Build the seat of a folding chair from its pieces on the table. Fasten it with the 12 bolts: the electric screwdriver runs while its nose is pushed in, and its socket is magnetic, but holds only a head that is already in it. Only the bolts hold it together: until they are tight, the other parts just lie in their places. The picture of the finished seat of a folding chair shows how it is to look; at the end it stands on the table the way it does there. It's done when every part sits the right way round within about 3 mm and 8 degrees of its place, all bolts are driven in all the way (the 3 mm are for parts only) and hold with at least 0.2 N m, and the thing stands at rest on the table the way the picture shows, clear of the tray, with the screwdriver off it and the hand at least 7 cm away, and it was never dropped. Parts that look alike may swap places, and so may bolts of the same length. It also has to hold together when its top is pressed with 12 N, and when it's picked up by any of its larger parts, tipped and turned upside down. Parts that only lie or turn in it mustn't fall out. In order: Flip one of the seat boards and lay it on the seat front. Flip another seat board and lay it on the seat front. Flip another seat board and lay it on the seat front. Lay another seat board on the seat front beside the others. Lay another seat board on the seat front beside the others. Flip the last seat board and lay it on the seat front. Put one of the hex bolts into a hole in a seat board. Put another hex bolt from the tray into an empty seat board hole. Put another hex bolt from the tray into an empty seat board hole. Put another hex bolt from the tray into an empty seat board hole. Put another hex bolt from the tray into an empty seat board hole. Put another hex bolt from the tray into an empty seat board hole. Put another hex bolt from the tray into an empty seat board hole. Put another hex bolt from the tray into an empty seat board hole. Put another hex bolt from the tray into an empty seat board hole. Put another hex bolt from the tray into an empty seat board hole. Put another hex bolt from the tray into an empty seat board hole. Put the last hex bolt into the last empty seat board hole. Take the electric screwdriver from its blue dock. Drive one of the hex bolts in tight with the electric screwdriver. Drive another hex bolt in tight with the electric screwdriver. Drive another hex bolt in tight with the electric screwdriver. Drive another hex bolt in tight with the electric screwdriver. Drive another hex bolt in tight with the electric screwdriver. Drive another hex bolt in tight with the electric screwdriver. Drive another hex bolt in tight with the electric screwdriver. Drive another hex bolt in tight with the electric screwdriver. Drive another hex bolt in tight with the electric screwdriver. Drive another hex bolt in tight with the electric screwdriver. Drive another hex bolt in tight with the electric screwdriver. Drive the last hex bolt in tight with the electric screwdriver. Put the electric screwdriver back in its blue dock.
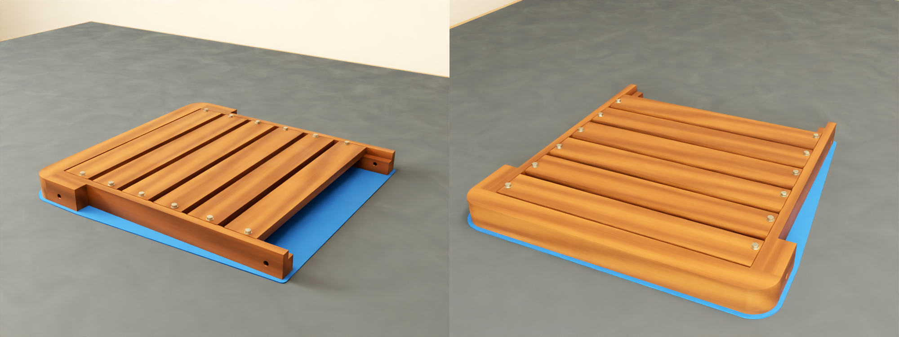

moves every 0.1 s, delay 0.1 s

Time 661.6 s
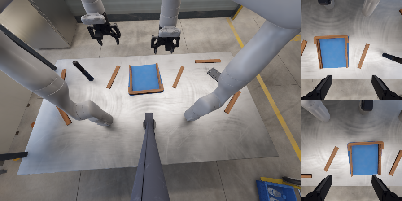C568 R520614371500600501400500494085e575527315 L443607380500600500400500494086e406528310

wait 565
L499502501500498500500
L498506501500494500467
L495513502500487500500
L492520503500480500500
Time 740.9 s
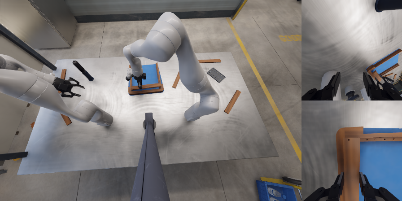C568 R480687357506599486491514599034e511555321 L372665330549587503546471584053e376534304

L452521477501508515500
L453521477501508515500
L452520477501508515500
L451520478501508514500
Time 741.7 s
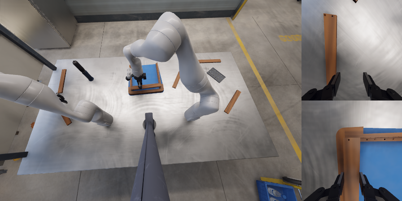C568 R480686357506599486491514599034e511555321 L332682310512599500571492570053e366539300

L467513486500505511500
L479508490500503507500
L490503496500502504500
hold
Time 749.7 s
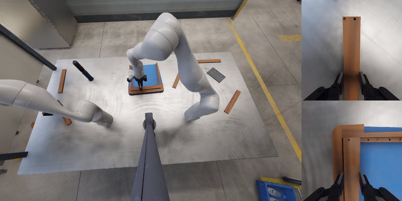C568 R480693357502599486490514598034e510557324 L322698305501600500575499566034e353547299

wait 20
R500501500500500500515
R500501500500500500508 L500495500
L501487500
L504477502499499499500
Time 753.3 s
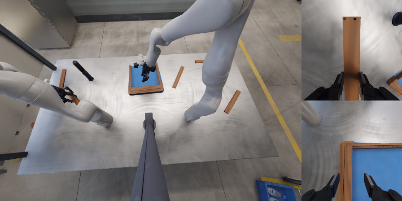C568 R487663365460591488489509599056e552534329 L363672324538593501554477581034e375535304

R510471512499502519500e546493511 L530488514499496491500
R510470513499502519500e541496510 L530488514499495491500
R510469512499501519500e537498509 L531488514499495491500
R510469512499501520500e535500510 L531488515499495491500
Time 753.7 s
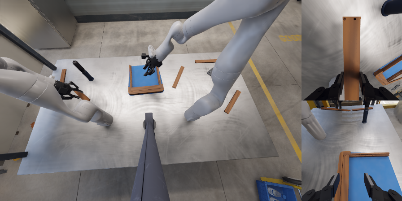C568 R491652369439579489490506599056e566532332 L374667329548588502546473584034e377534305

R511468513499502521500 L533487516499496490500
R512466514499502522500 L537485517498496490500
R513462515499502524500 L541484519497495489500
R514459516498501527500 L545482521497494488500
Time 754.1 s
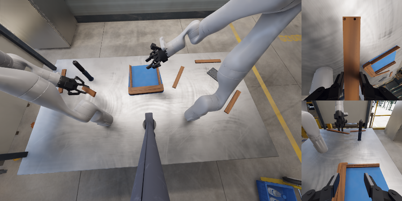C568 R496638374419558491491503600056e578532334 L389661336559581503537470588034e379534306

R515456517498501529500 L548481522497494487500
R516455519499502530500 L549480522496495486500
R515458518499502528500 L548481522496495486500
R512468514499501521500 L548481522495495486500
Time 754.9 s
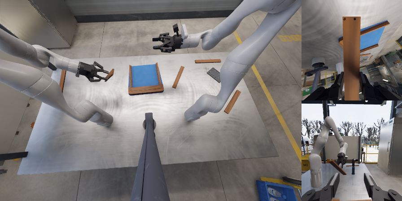C568 R506610385400501494494500600056e595541352 L431644356585552504511474596034e381536317

L546480521495497486500
L546479522494497486500
L547479523494497486500
L547479525494497486500
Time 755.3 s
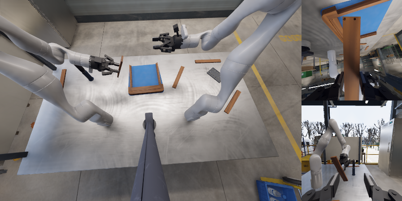C568 R506610385400501494494500600056e595542352 L451635365594535503503482598034e380539327

L547480525494497486500
L547480525494497486500
L547480523494497486500
L546481522494497487500
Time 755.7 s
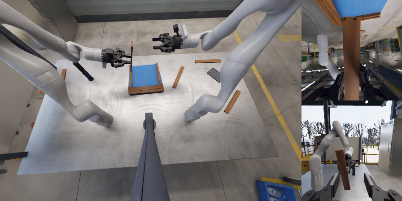C568 R506610385400501494494500600056e595542352 L472626376599515503498491600034e381545340

L542483520494497488500
L531488515496497491500
L519492509497498494500
L508496505
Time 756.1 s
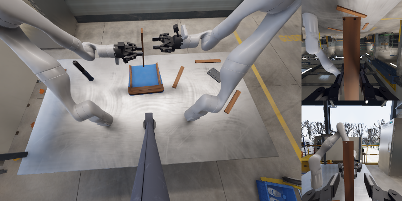C568 R506610385400501494494500600056e595542352 L487620383600501505495499600034e384551350

L502499502
hold
hold
hold
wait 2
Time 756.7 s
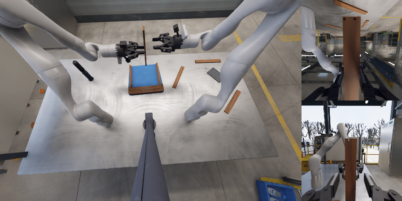C568 R506610385400501494494500600056e595542352 L489619383600499506494500600034e384551350

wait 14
R498500500
R494499499
R487499497499500500490
R482499497
R480499497
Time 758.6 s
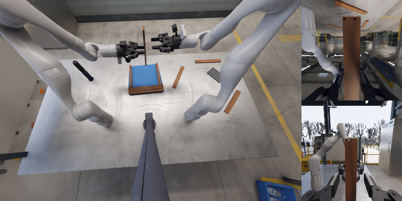C568 R502610385400501494494501600053e593542353 L489619383600499506494500600034e384551350

R481499498
R485500498500501499500
R492500499
R497500499
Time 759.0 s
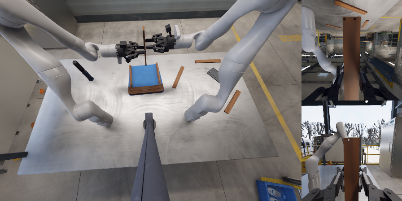C568 R495610384400501494494501600047e590541352 L489619383600499506494500600034e384551350

hold
hold
R500500501500500500477
hold
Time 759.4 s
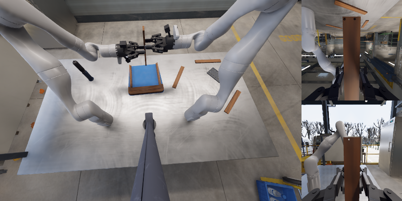C568 R495610384400502494494501600047e590541352 L488619383600499506494500600034e384551350

hold
hold
hold
hold
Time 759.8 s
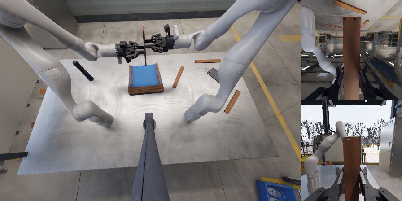C568 R495610384400502494494501600035e590541352 L488619383600499506494500600034e384551350

hold
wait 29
L500500500500500500518
hold
hold
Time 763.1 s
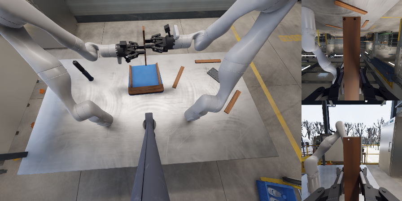C568 R495610384400502494494501600035e590541352 L488619383600499506494500600040e384551350

hold
R500501499 L499500500
R499506498500500496500 L492500500
R497514497500499491500 L482500499
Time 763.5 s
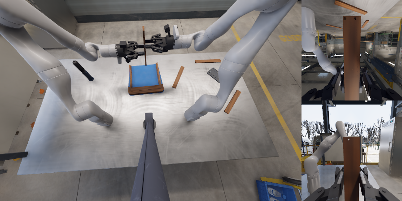C568 R495611384400504494494501600035e590541352 L487619383600499506494500600053e384551350

R493525494501498484500 L468502498502500502500
R492535491501498477500 L457503495504501505500
R491541490501499473500 L451505493506502508500
R492542492501499472500 L450507491508503510500e487488472
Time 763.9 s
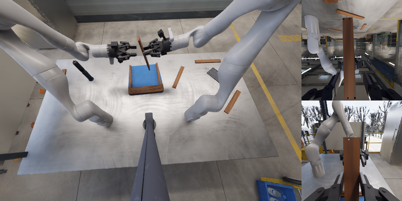C568 R491625380406532492492503600035e583536344 L471620381600506506495495600053e378547341

R492540492501498473500 L452508490509503511500
R492537492501499475500 L455508490509503511500
R492534492502499477500e470495483 L458508490509504510500
R493533492501498478500e464497485 L459508491508504510500
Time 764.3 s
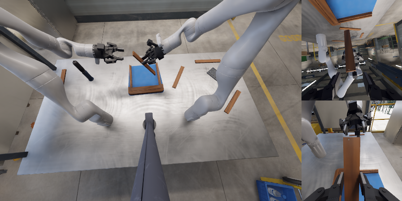C568 R488641377423563489491505599035e573533337 L451624377598520504500481598053e376543330

R494531492501498478500e462499486 L460507491508503510500
R494532492501498478500e460502489 L461506491508503509500
R494532492501498478500e456505490 L462506491508503509500
R494533492500498478500e451509490 L462506491508503510500
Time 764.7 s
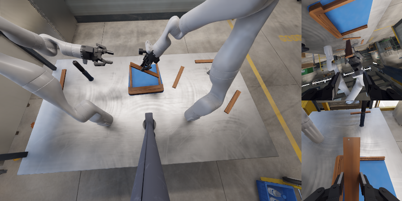C568 R485655374447584488489508599035e556534333 L435627373594533503507470595053e375540323

R494534492500498478500e445514489 L460506491508503510500
R494536491500498478500e439519487 L458507491507503510500
R494537491500498477500 L457507490508504510500
R494538490500497476500e438531490 L455508490508504511500
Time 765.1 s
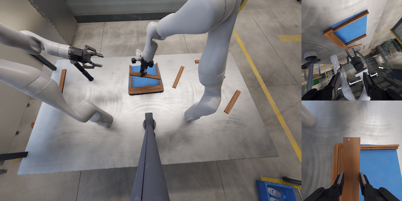C568 R482669371476596487490511599035e532542329 L417629368589546504516461591053e375538317

R494538491500497477500 L452508490508505512500
R495537492500498480500 L450508489508507512500
R496531495500499485500 L449508488508508512500
R498522497500499492500 L448508489507508513500
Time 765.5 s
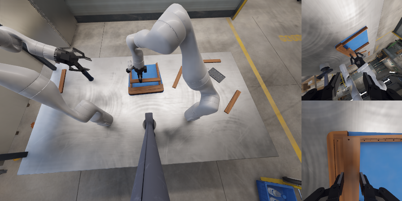C568 R480684368505599487491514599035e511557327 L396633363580560504530454584053e373538313

R500512499 L448508489507508513500
R501505499 L447510488507508513500
L447510488508508513500
R500500500 L447509489508509513500
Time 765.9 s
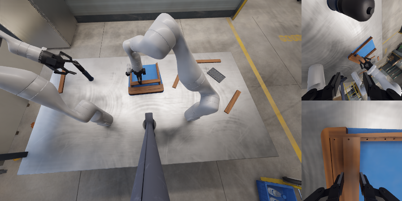C568 R480687367507599487490514599035e509559327 L377636359570572503546453576053e371538311

L448512493507509513500
L451517499506509513500
L454522506506509513500e484510504
L457528512505510512500
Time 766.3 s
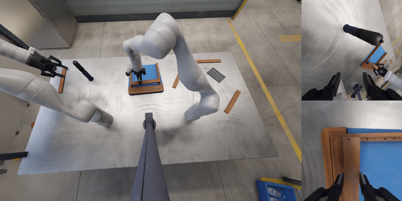C568 R480687367507599487490514599035e509559327 L353643357554584503565456562053e365541310

L460531516504510512500
L460533518503511513500
L459533518502511514500
L459533518502511513500
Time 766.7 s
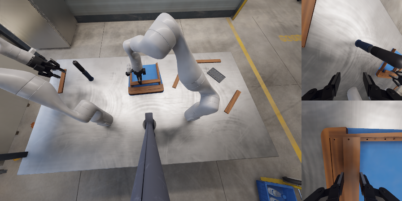C568 R480687367507599487490514599035e509559327 L336657363539592499580466549053e357548317

L459533519503511513500
L459533519503511513500
L459533519503512513500
L459532518502512513500
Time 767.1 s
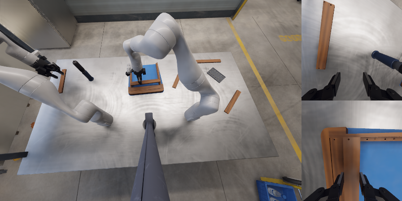C568 R480687367507599487490514599035e509559327 L318671371522598498592480533053e351556325

L460532517502511513500
L462531517503510513500
L466527514503509511500
L475519511502507508500
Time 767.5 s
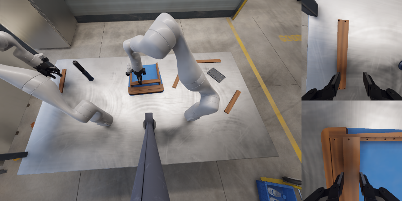C568 R480687367507599487490514599035e509559327 L303682376507600498598494521053e347562330

L485510508501504506500
L494504504501502503500
hold
hold
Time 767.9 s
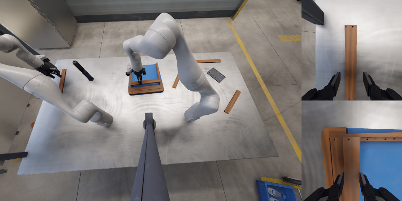C568 R480687367507599487490514599035e509559327 L298686379501600499599499515053e345565332

hold
hold
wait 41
R500501500 L500502500
R500506500499500500500 L500507500
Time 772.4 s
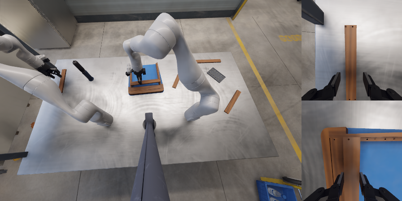C568 R479687367507599487490514599035e509559327 L298686379501600500599499515053e345565332

R500510500 L500514500
R500511500 L499521500500499500500
R499508500 L498522500
R500506500 L499520500
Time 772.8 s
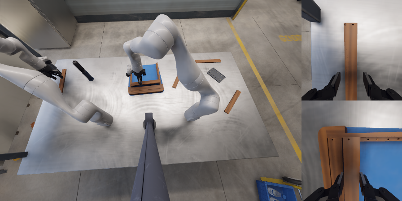C568 R479691367507599486490515598035e507561329 L297693379501600500599499516053e343569334

R499503500500500501500 L499514500
L499508500
R499501500500500502500 L500504500
R499501501499500503500
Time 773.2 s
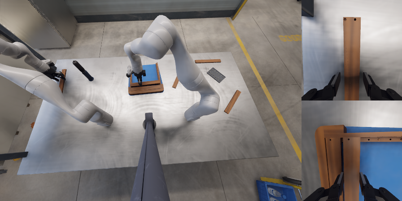C568 R479692367506599486490515598035e508561330 L297698379501600500599499516053e341571335

R499501501 L500500500500500500471
R499501500500500501500
R500502500
R500502500500500501500e498501498
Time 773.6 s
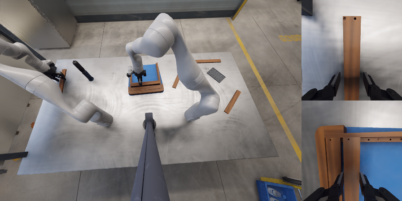C568 R479693367503599485490515598035e509561331 L297698379501600500599499516038e342571335

R500502501
hold
R500501500
hold
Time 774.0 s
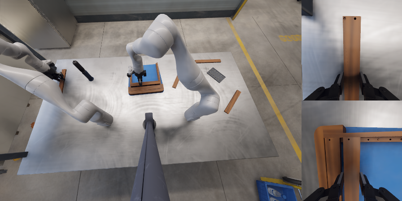C568 R479693368503599485490515598035e508561331 L297698379501600500599499516035e341571335

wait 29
R500501500500501500500
R500501499
hold
hold
hold
hold
hold
hold
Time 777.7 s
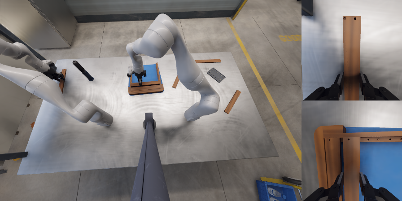C568 R479693367502599485490515598035e508561330 L297698379501600500599499516035e341571335

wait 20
R500501499500500500514 L500498500
R500501499500500500508 L500493500
L501486499
R500500500 L505477497499499499500
R500497501 L513473492499497497500
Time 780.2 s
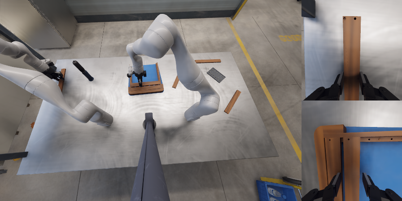C568 R479694367503599485490515598042e508561330 L298694378501600500599499516035e343568333

R500492501 L525473485499494494500
R500484502500500501500 L536478476498492491500
R502474502500500503500 L542482472498491489500e508480478
R504466504500501508514 L544482472498490488500
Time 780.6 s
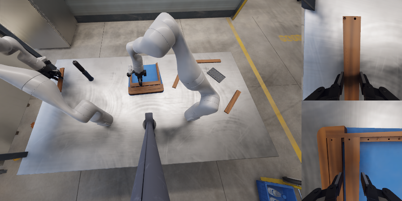C568 R480689367501599485490515598043e512557329 L310684371510599498596491525035e348559326

R509460506500502516500 L546484471498489488500
R513458509500502521500 L546485473498490488500
R513461509501502522500e566465509 L540487475498491489500
R512466506500502521500e564473511 L535489477498492490500
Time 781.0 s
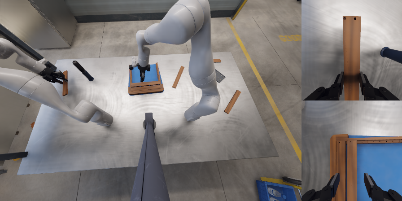C568 R484672371478596486489512599057e535542331 L329677359526596498589476540035e353551317

R512468506500502520500e562479511 L532490480498493491500
R512468509500502520500e558485511 L532490480498493492500
R511469509499502520500e552490510 L531490481498493492500
R511469509499502520500e548494509 L531490481499493492500
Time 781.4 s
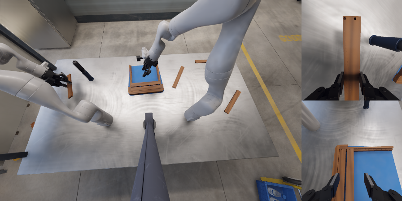C568 R489659373451586488489508599057e559535335 L343673350538593499580467550035e357546312

R510469508499502520500e545496508 L531490481499493491500
R510468507499502521500e542499508 L531489480498493492500
R511467508499502521500 L533488483497493491500
R512464509499502523500e532503510 L535488489497493491500
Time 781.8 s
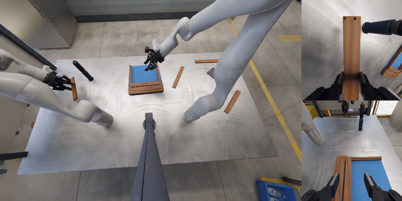C568 R493645377428569490490505599057e576533337 L356668342548587502570460559035e362542306

R513462511499502524500 L537488495496493491500
R516459511499502526500 L542485503495493490500
R518454512499501529500 L547482512494493488500
R518453512498501530500 L549480518493493487500
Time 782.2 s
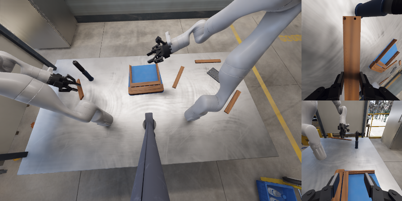C568 R500628381409540492492502600057e588535342 L373662342560580503557455568035e366540307

R516454512498501529500 L549480520493493487500
R512465508499501523500 L550480519493493488500
R509477506499501516500 L551481518493492488500
R505489503499500510500 L550481518493492488500e504499505
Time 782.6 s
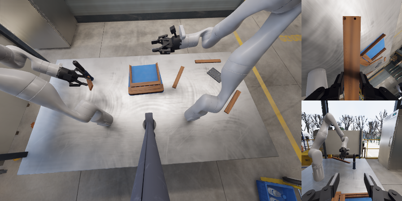C568 R506612384400507494494500600057e597541350 L395654350573568501542454579035e370539311

L549480518493492487500
L548480517493492487500
L548481517493493488500
L550482518493494488500
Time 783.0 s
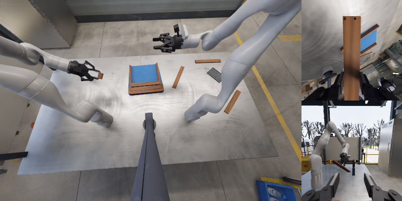C568 R507610385400501494494500600057e598542352 L416645357584555503524458587035e372539315

L551483518492495488500
L550484518491495488500
L550483518491496488500
L549482518491496487500
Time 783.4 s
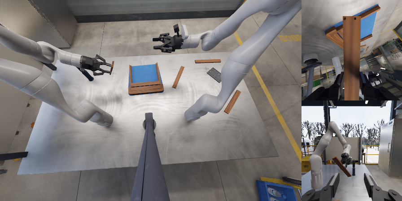C568 R507610385400500494494500600057e598542352 L435639364591542503513466593035e373540320

L550481518491496487500
L550481519491496488500
L551482519490497488500
L550483519490496488500e501514528
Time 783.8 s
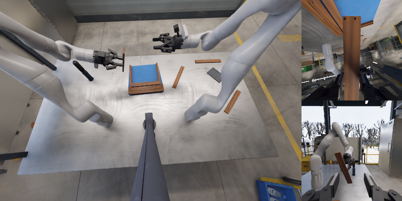C568 R507610385400500494494500600057e598542352 L459630373597524502503479598035e376544333

L550483517491496488500
L548484517491496488500
R500499500 L545485517491496489500
L535488514493497491500
